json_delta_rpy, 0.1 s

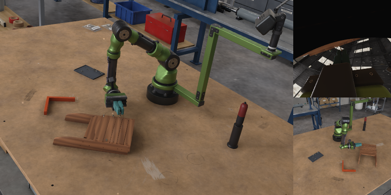R 350 102 845, 39 92 5, -92 39 0, 6. Camera 1159 1131 1696, -59 -63 -51, -77 62 11

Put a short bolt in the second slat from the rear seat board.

{"arm": {"position": {"x": 0.3, "y": 0.4, "z": -1.5}, "grip": 0.00}}
